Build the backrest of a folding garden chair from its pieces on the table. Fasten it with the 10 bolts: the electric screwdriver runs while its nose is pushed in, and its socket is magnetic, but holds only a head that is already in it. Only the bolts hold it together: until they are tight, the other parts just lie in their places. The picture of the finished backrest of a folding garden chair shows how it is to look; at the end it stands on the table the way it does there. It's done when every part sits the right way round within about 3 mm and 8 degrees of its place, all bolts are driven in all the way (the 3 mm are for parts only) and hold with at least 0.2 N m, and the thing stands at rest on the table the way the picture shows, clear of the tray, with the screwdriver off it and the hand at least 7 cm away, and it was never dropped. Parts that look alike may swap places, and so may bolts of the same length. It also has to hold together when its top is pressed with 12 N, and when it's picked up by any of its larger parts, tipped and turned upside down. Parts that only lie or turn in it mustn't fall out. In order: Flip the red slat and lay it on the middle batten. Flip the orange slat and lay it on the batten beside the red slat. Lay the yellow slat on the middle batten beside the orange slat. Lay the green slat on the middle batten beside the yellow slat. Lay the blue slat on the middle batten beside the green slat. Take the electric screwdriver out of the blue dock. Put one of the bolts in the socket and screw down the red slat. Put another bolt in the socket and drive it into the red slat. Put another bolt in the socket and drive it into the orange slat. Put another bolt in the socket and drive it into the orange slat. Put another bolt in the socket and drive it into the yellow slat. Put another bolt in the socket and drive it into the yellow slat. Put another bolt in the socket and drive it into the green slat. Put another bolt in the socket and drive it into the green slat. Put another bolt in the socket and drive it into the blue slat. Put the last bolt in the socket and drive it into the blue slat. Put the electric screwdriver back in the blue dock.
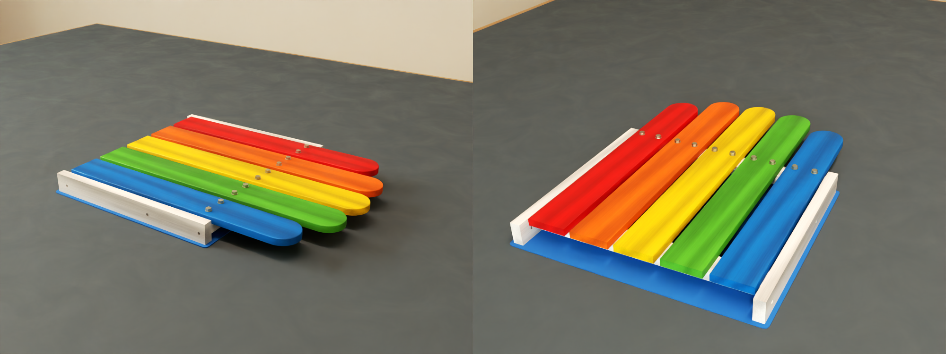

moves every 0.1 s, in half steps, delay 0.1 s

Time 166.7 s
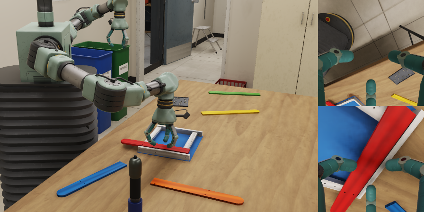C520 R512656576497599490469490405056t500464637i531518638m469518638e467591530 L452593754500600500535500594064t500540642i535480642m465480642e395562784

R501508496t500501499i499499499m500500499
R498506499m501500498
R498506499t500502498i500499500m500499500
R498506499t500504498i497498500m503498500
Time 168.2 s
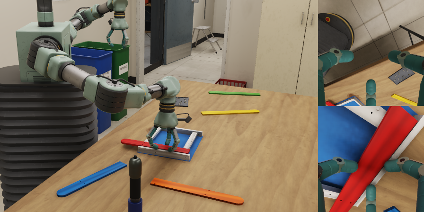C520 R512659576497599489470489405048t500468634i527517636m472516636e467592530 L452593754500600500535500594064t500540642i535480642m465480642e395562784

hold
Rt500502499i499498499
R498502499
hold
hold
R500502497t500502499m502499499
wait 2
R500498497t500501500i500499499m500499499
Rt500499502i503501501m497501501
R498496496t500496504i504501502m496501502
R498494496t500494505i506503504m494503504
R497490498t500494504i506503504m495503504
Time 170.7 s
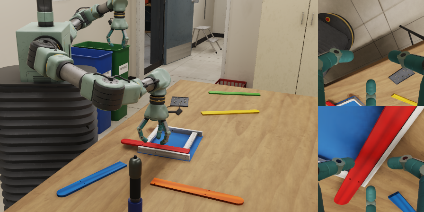C520 R503652578498599489470489405060t500462640i533519640m467519640e465589527 L452593754500600500535500594064t500540642i535480642m465480642e395562784

hold
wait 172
Re505490503
Re508474503
Re510460503
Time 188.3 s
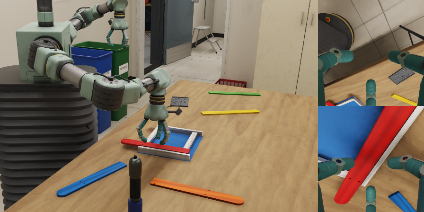C520 R503652578497599489470489405060t500462640i533519640m467519640e465587527 L452593754500600500535500594064t500540642i535480642m465480642e395562784

Re511454505 Le501494498
Re511454505
Re511452508
Re509462509
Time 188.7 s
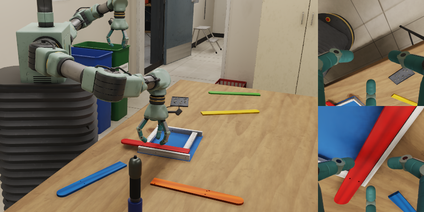C520 R503652578497599489470489405060t500462640i533519640m467519640e467579527 L452593754500600500535500594064t500540642i535480642m465480642e394562784

L498496499
hold
hold
hold
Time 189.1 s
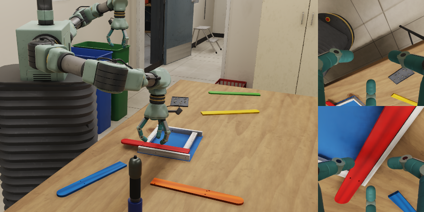C520 R503652578497599489470489405060t500462640i533519640m467519640e467576528 L452593754500600500535500594064t500540642i535480642m465480642e394561784

hold
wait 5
R498496499
R498488499500502500500
R498480496500506500500
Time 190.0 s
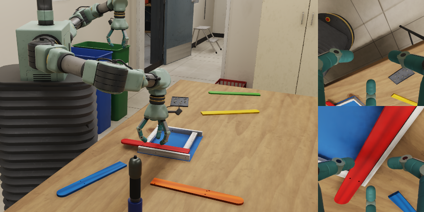C520 R503652578497599489470489405060t500462640i533519640m467519640e467576528 L452593754500600500535500594064t500540642i535480642m465480642e394561784

R503472490501516498500
R510468483501530496500
R521466471500552493500
R528470461500574493500
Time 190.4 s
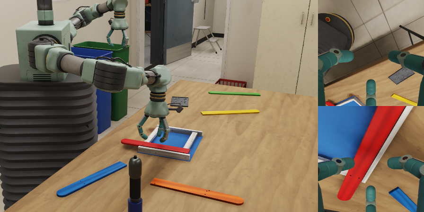C520 R504648577497599490462489408060t500462640i533519640m467519640e466574526 L452593754500600500535500594064t500540642i535480642m465480642e394561784

R536476449501592491500
R538484443501604491500
R541490439501610488500
R541494439500612490500
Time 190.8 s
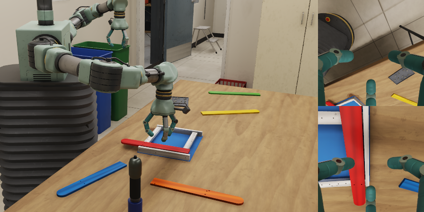C520 R511644568497600492416493447060t500462640i533519640m467519640e463575523 L452593754500600500535500594064t500540642i535480642m465480642e394561784

R541498436500612490500
R542498437501612491500
R542502437501614491500
R543504440501614491500
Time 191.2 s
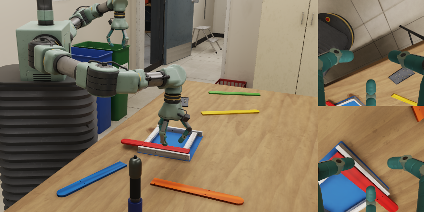C520 R519644557498600494401499514060t500462640i533519640m467519640e461578521 L452593754500600500535500594064t500540642i535480642m465480642e394561784

R541508439500614493500
R541510439502612494500
R542512437502612494500
R542514437502612494500
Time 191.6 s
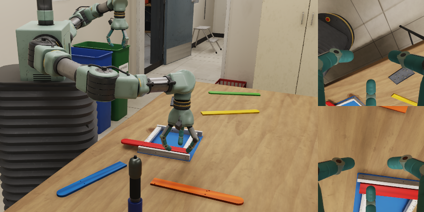C520 R527646546498600497434501575060t500462640i533519640m467519640e462581523 L452593754500600500535500594064t500540642i535480642m465480642e394561784

R542516437502614494500
R541520439502612497500
R538520443502602497500
R532518452501590498500
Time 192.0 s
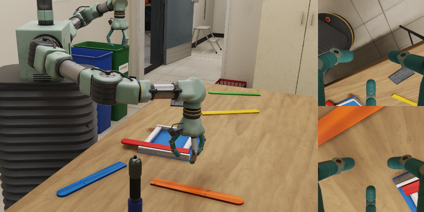C520 R535649535499600499498501600060t500462640i533519640m467519640e466585527 L452593754500600500535500594064t500540642i535480642m465480642e394561784

R524512463500568497500
R516508474500550497500
R508504486500528497500
hold
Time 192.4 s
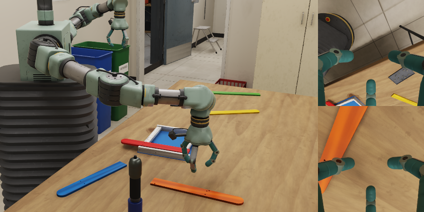C520 R539652529500600500538500592060t500462640i533519640m467519640e469586532 L452593754500600500535500594064t500540642i535480642m465480642e394561784

hold
hold
hold
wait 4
B500499500
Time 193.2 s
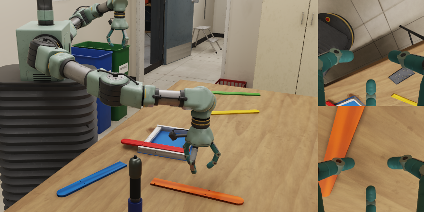C520 R540652528500600500541500591060t500462640i533519640m467519640e469586532 L452593754500600500535500594064t500540642i535480642m465480642e394561784

B496491502
B489477506
B483463509
B480456511
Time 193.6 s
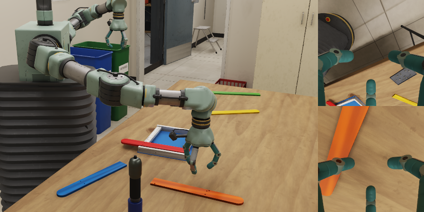C520 R539652523500600499539501592060t500462640i533519640m467519640e468586524 L447594748499600499534501594064t500540642i535480642m465480642e389561776

B480456511
B483463509
B490478505
hold
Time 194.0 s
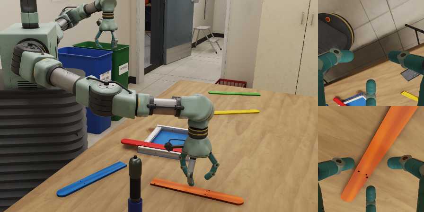C520 R536653508500600501537499593060t500462640i533519640m467519640e466586511 L439592730500600501531499595064t500540642i535480642m465480642e380561760

hold
hold
hold
hold
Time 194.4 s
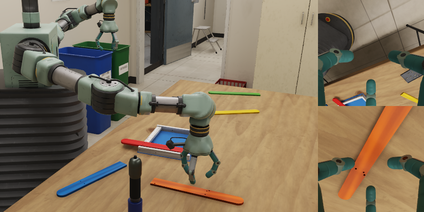C520 R537652512500600499537501593060t500462640i533519640m467519640e466586512 L440594734500600500531500595064t500540642i535480642m465480642e380561761

hold
hold
hold
hold
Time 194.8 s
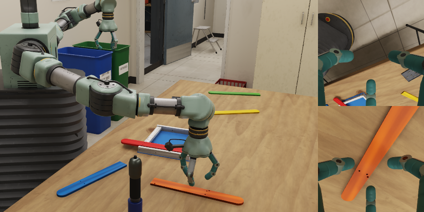C520 R536652510500600500537500593060t500462640i533519640m467519640e466586511 L439593732500600500531500595064t500540642i535480642m465480642e381561761

hold
hold
hold
hold
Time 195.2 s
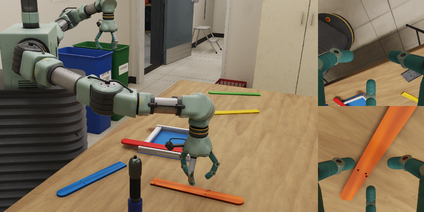C520 R536652510500600500537500593060t500462640i533519640m467519640e466586511 L439593733500600500531500595064t500540642i535480642m465480642e380561761

hold
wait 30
R496502502
R497510505
R495522507502498501500
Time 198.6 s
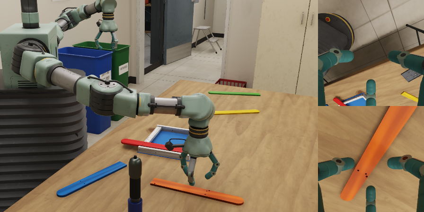C520 R536653511500600500537500593060t500462640i533519640m467519640e466587511 L439593733500600500531500595064t500540642i535480642m465480642e380561761

R496532509
R494538508
R494536508503500500500
R495528504
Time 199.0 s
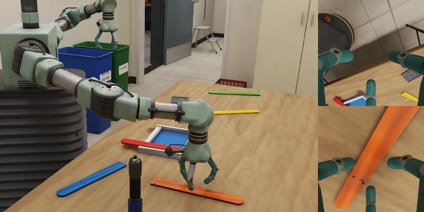C520 R536660512499600501536500593060t500462640i533519640m467519640e466590513 L439593733500600500531500595064t500540642i535480642m465480642e380561761

R497518500
R498510499
hold
R497500500t500501500i498499500m502499500
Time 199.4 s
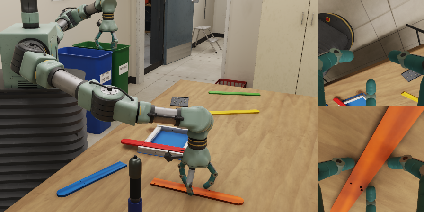C520 R536663512500600502536499593060t500462640i533519640m467519640e466592514 L439593733500600500531500595064t500540642i535480642m465480642e380561761

R497504500t500505498i494497498m506497498
R497508500t500504499
R497508500t500503499
R497506500m502499499
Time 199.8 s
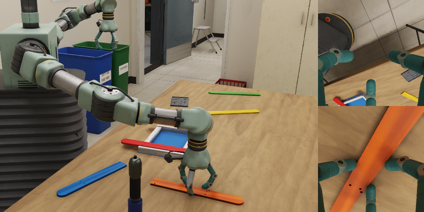C520 R536664512500600502536499593051t500465639i528517638m472517638e466593514 L439593733500600500531500595064t500540642i535480642m465480642e380561761

R497504500
R498504499t500503499i499499499m502499499
R498504499t500503498i499498498
Ri498498498m502498498
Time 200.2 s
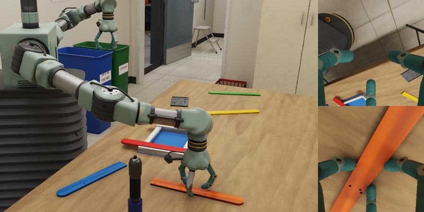C520 R536664512500600501537499593050t500465638i527517638m473517637e467593515 L439593733500600500531500595064t500540642i535480642m465480642e381561761

Rt500503498
Ri499498498
Ri499498498m501498498
Rt500504498
Ri499498499m502498498
Rt500504497i499498498
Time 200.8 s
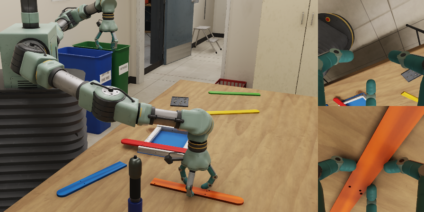C520 R536665512500600501536499593047t500466636i526516635m474516635e467593515 L439593733500600500531500595064t500540642i535480642m465480642e381561761

Rt500504498
Rm501498499
R497488500
R494476501i499498500
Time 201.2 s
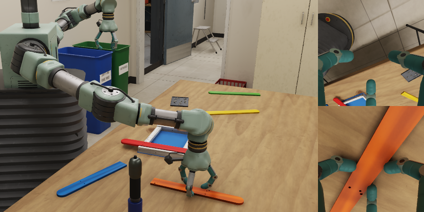C520 R536665512500600502536499593047t500466635i526516634m475516634e467593515 L439593733500600500531500595064t500540642i535480642m465480642e380561761

R497458500
R496446499
R498446499
R497456498
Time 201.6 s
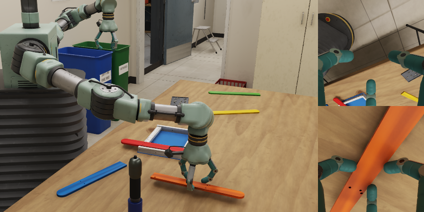C520 R536657512500600502536499593046t500466635i526516634m475516634e466589512 L439593733500600500531500595064t500540642i535480642m465480642e380561761

R498474499
hold
hold
hold
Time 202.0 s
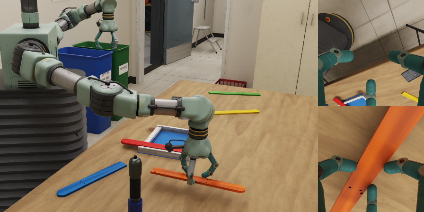C520 R536654512500600502536499593046t500466635i526516634m475516634e466587512 L439593733500600500531500595064t500540642i535480642m465480642e380561761

R497496500
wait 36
Lt500503502i502499502m498499501
Lt500513506i511494506m489493505
Lt500528507i522488507m480488506
Lt500536503i530483503m472484504
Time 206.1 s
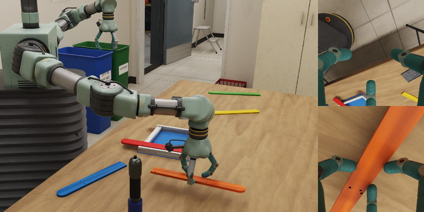C520 R536654512500600502536499593046t500466635i526516634m475516634e466587512 L439593733500600500531500595089t500554648i545474648m455474647e380561761

Lt500525500i526485499m475486500
Lm483490498
Lt500507498
hold
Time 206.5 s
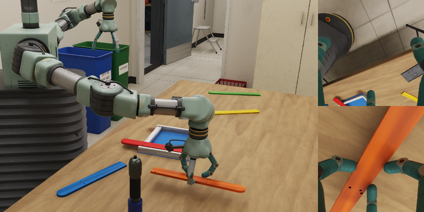C520 R536654512500600502536499593046t500466635i526516634m475516634e466587512 L439593733500600500531500595142t500580647i571459647m430460647e380561761

Lt500503499
Lt500499500
Lt500499500
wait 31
R497494500 L500496497498498499500t500495500i496502500m503502500
R496486502500498500500 L507492490493494500500t500496502i495503502m504503502
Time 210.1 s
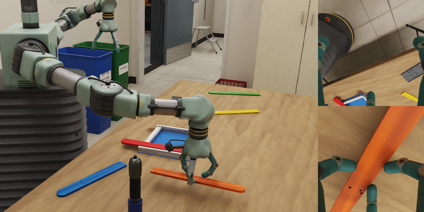C520 R536654512500600502536499593046t500466635i526516634m475516634e466587512 L439593733500600500531500595142t500582646i571459647m430459647e380561761

R494476505500496500500 L518488478486488500500t500494502i493504503m506504503
R491462513504490501500 L529482462476482500500t500495501i494504502m506504502
R487450525510480500500 L539476445467474498500t500497500i496502501
R480436542517468500500 L549468427457466499500t500498500i497501500
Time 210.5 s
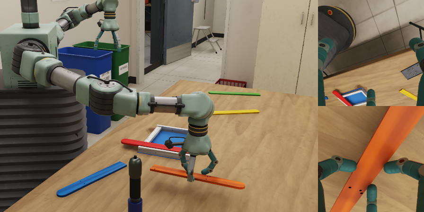C520 R535650514499600503533498594046t500466635i526516634m475516634e465585510 L443591728500600490524510597131t500574648i563464649m437464649e385560760

R471428558523458499500 L554464413450462501500
R464426575528446498500 L556464405445460505500t500498500i498501500m502501500
R460428584532440496500 L554468401443460508500
R458432590535436496500 L549474397442460513500t500497500i498502500m502501500
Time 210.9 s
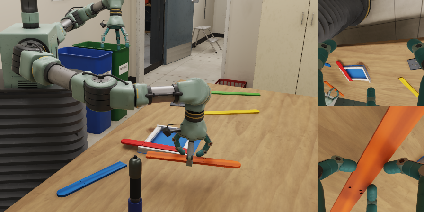C520 R531638525498599516506484598046t500466635i526516634m475516634e461580504 L453585712504592462501538592126t500573648i561465649m439465650e393560759

R459434591537434492500 L547480396440460516500m501501499
R459436591538434488500 L545486395438464518500t500497499i498502499m502501499e528524495
R458436593539436483500 L545492395438466522500
R457436595541438480500 L547496396438468525500t500497500i497501500m503501500
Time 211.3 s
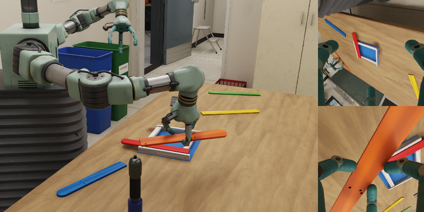C520 R524626542493593536466464587046t500466635i526516634m475516634e460579502 L463582692508573433476567570120t500569648i558467649m442467649e398564758

R459434596542440476500 L551500397436470528500t500497500i498501499m503501499
R457440595544440472500 L556506397436474528500t500497500i497501500m503502500
R456444596544442470500 L559512397436478531500t500497500i497502500m503502500
R455446598544444465500 L557518396437482534500t500496500i496502500m503502500
